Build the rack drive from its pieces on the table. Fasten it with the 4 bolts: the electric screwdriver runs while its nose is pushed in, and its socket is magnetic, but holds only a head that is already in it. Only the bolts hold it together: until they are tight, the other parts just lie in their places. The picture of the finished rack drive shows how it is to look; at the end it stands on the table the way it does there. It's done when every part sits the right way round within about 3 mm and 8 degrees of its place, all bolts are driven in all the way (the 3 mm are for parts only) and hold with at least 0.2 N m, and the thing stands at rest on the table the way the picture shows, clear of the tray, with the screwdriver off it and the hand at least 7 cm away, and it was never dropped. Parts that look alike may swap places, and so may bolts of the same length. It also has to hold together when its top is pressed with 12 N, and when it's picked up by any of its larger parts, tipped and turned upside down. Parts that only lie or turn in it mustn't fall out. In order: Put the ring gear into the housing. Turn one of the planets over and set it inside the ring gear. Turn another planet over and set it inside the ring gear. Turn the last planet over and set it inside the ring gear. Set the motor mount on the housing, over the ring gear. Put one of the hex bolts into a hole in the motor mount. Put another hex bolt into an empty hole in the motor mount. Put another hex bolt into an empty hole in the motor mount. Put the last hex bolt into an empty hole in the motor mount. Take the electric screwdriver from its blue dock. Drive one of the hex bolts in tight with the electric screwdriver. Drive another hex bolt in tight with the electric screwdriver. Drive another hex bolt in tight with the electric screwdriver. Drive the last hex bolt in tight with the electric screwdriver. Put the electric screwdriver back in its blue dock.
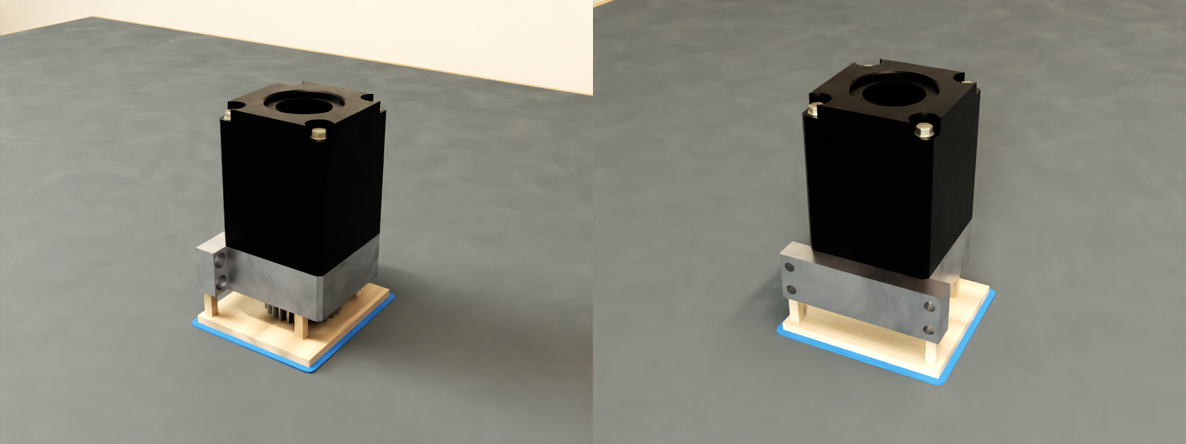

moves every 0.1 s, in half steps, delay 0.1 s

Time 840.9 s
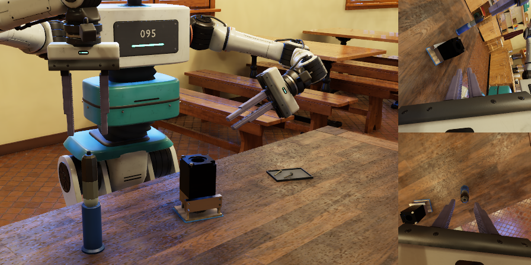C517 R446577493501600499401501485052e382528528 L523593571421553469446416493014e578557667

L553526540561460489500
L551532539558458486500
L550536537556456485500
L551542536554452485500
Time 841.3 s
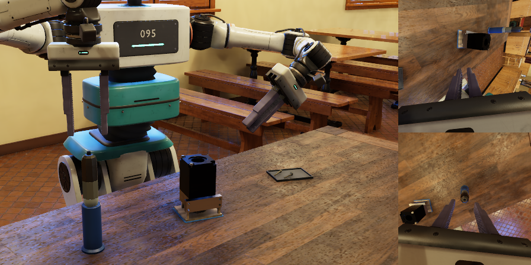C517 R446578493501600499401501485052e382529528 L534599579436573476449436443014e579551671

L551546536549448485500
L550548537546446482500
L550548537544444481500
L549548535540440480500
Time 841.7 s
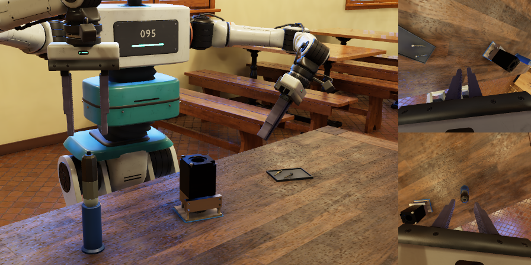C517 R446578493501600499401501485052e382529528 L546609586454587483474469409014e579548674

L549548535534438478500
L549546535531436478500
L548546536528436479500
L548546536524434478500
